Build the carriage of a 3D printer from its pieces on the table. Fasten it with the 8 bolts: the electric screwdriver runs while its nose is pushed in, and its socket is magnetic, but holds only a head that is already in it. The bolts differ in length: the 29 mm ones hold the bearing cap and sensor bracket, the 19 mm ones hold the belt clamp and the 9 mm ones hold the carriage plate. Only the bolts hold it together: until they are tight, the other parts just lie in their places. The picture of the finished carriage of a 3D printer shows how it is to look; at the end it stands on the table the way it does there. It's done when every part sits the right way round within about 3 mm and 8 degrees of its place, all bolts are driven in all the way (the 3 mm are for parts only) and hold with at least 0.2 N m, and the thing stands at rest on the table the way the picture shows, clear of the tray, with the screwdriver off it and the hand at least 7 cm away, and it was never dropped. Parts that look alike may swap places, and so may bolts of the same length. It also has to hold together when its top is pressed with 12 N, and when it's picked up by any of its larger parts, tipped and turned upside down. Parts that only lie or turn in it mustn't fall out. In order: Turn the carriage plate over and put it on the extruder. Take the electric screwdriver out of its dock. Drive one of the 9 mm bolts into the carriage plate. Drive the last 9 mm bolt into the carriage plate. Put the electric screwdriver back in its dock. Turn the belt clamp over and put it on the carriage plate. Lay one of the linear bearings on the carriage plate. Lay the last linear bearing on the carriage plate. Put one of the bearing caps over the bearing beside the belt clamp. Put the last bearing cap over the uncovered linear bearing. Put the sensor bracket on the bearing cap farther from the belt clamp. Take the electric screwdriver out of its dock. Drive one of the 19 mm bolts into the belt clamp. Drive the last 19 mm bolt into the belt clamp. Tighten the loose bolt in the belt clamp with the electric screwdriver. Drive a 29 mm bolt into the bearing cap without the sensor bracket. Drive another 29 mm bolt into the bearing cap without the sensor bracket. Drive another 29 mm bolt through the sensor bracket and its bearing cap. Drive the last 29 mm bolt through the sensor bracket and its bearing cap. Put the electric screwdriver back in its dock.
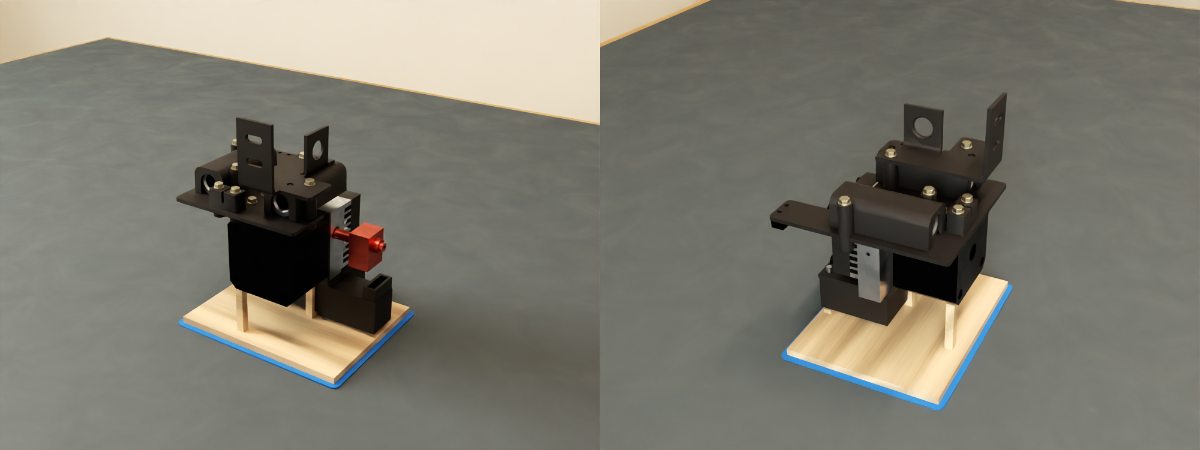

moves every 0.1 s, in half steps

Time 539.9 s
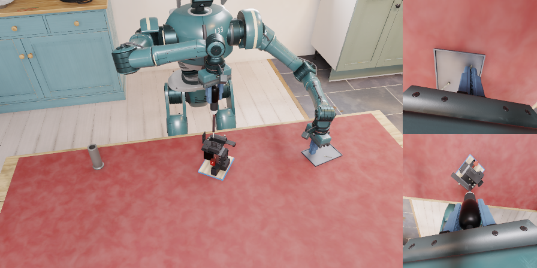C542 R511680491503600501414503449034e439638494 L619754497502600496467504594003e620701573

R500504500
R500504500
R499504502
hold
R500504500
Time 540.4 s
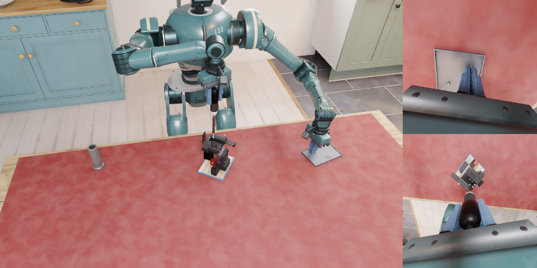C542 R511682491502600501414503449034e439638494 L619754497502600496467504594003e620701573

R500506500
R500508500
R500506500
R500506500
R500506500
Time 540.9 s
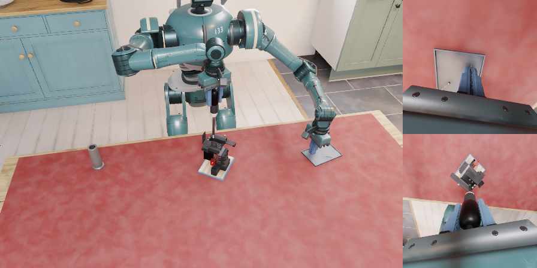C542 R511684491502600501414503449034e439639494 L619754497502600496467504594003e620701573

R500508500
R500508500
R500506500
R500504500
R499504502
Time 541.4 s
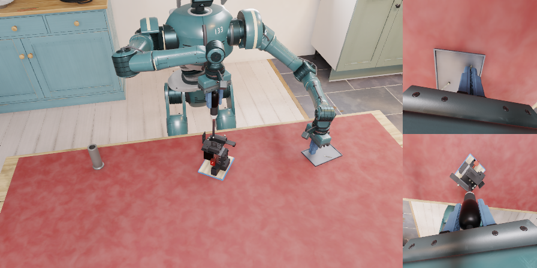C542 R511686491503600501414503449034e439640494 L619754497502600496467504594003e620701573

R499504502
R500504500
R500498500
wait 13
R500500500
hold
R501502498
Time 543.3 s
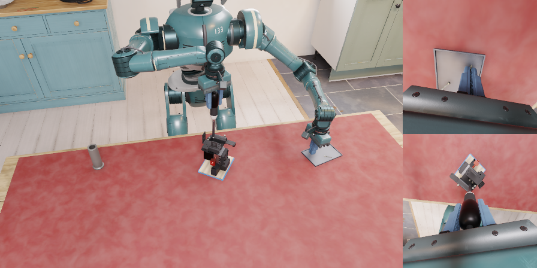C542 R511686491503600501414503449034e439641494 L619754497502600496467504594003e620701573

hold
hold
R501502498
hold
hold
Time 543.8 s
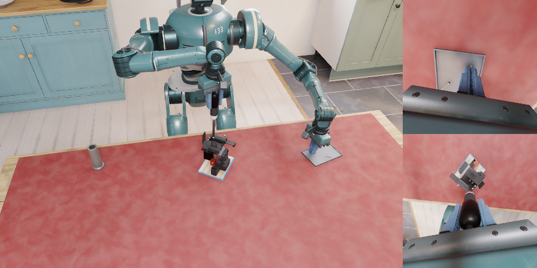C542 R511686491502600501414503449034e439641494 L619754497502600496467504594003e620701573

hold
R499500502
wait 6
R500504500
R500506500
R500508500
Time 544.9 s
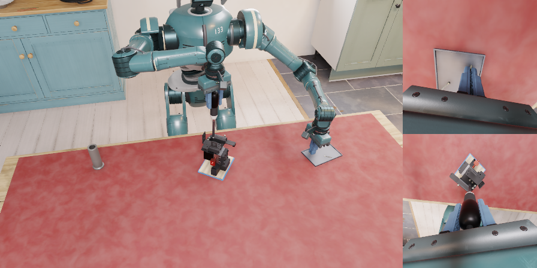C542 R511687491502600501414503449034e439641494 L619754497502600496467504594003e620701573

hold
hold
R501508498
hold
hold
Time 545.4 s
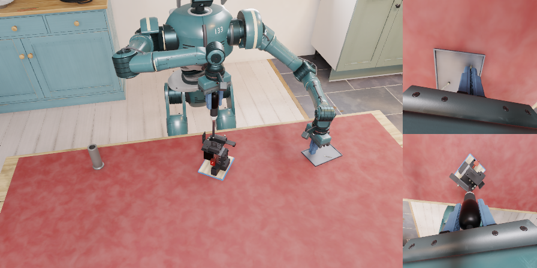C542 R511687491502600501414503449034e439641494 L619754497502600496467504594003e620701573

R500508500
hold
hold
hold
R500508500
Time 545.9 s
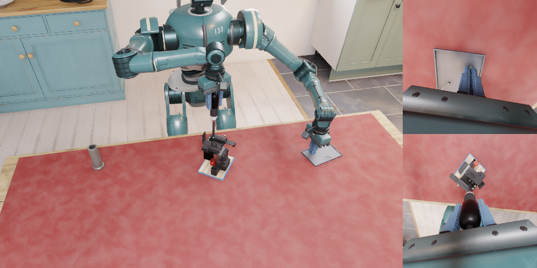C542 R511687491502600501414503449034e439641493 L619754497502600496467504594003e620701573

hold
R500508500
hold
R500508500
hold
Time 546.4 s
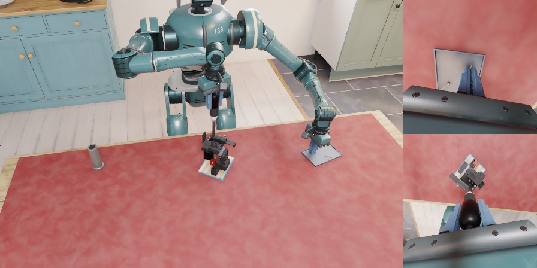C542 R511688491502600501414503449034e439641493 L619754497502600496467504594003e620701573

R500508500500502500500
hold
R500510500
hold
R500508500
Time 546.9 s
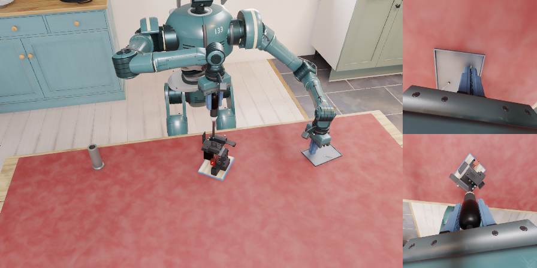C542 R511688491502600501414502450034e439642493 L619754497502600496467504594003e620701573

hold
R500508500500502500500
hold
hold
hold
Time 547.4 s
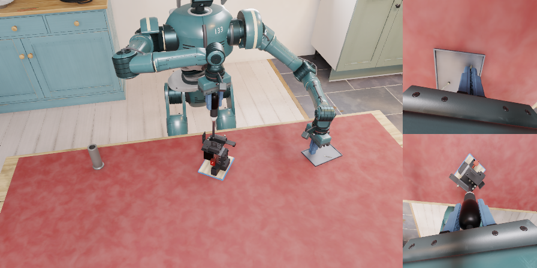C542 R511688491502600501413502450034e439642493 L619754497502600496467504594003e620701573

R500508500
hold
R500510500500502500500
hold
hold
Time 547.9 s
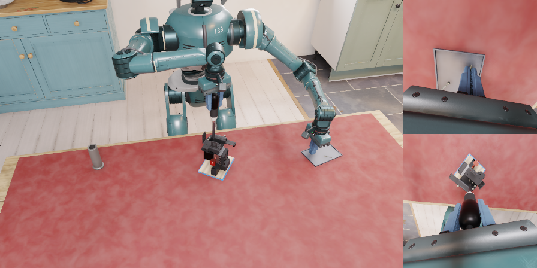C542 R511688491502600501413502451034e439642493 L619754497502600496467504594003e620701573

hold
hold
hold
R500508500500502500500
hold
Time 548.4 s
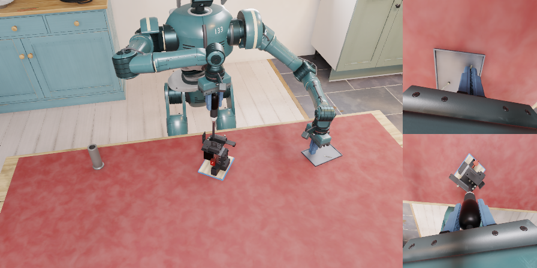C542 R511688491502600500412502452034e439642493 L619754497502600496467504594003e620701573

hold
R501508498
hold
hold
R500510500500502500500
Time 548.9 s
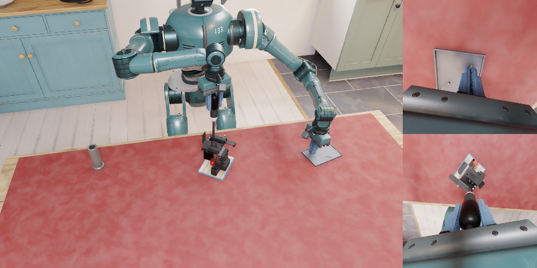C542 R511689491502600501412502452034e439642493 L619754497502600496467504594003e620701573

hold
R500508500
hold
hold
R500508500
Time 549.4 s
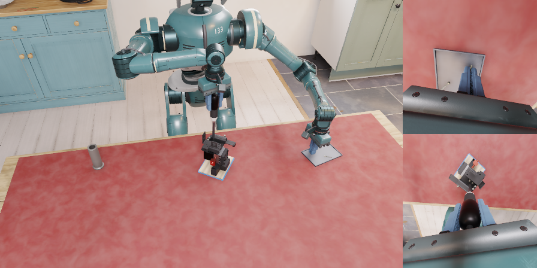C542 R511689491502600501412502453034e439642493 L619754497502600496467504594003e620701573

hold
R500510500500502500500
hold
hold
R501498498500500500500
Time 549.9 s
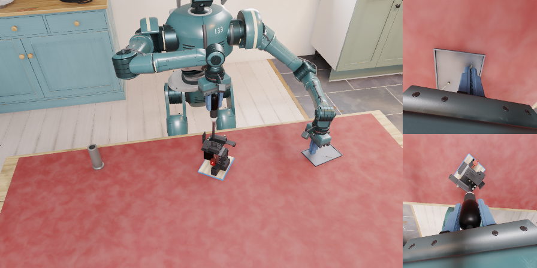C542 R511689491502600500412502453034e438642493 L619754497502600496467504594003e620701573

hold
R500504500500500500500
hold
R500504500
hold
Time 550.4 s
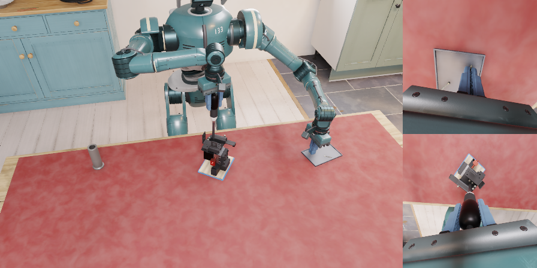C542 R511688491503600500412502453034e438642493 L619754497502600496467504594003e620701573

hold
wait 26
L500484500
L500464500
L489448501500486513500
L472444503499468529500
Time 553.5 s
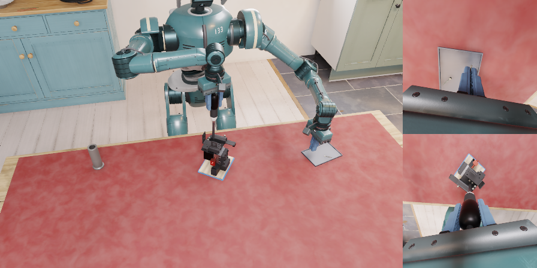C542 R511688491503600500412502453034e438642493 L618747497498600496463503593003e621699573

L456450506500456542500
L449460508502448549500
L444468508507444553500
L447474507513442555500
L447478507520442553500
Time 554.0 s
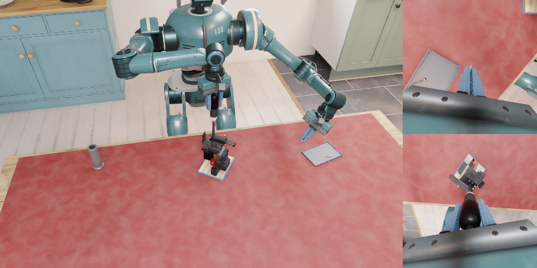C542 R511688491503600500412502453034e438642493 L607736498459590489428475565003e620703578

L447480507524444553500
L449480508527446551500
L449482508533448551500
L449484508538452551500
L449486506538452549500
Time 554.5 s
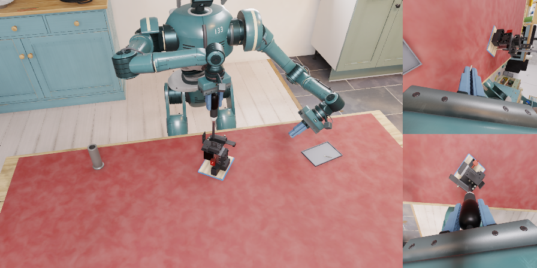C542 R511688491503600500412502453034e438642493 L595732500427566482432428513003e613711584

L451486507541454548500
L451488507545456549500
L451490507546458550500
L453492507549460548500
L453492507549462548500
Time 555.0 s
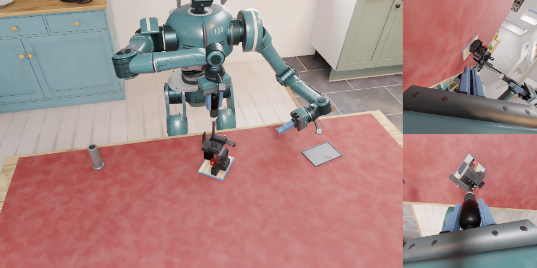C542 R511688491503600500412502453034e438642493 L584731503413539471476413457003e604719593

L451494507549464548500
L451498508553466550500
L451500508553466550500
L449502506553468550500
L449506508555470550500
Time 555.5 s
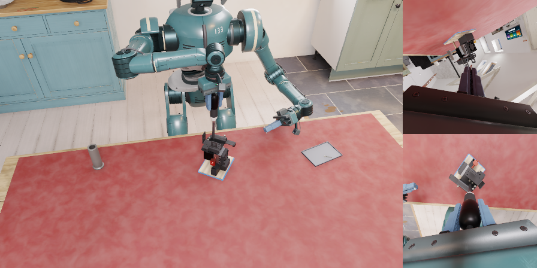C542 R511688491503600500412502453034e438642493 L570732506412515455531445422003e592725605

L446510509555472550500
L443516512553472548500
L445524513543478540500
L454528510529486527500
L471520505514494513500
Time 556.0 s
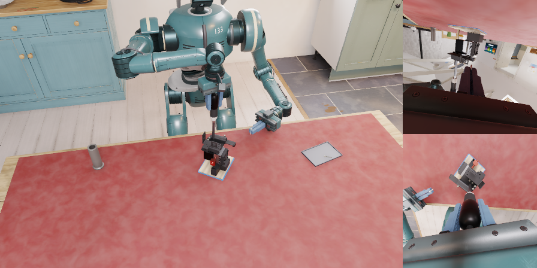C542 R511688491503600500412502453034e438642493 L555738511420504440560498420003e580726617

L487510502505498504500
hold
hold
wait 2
R500502500
R500486500
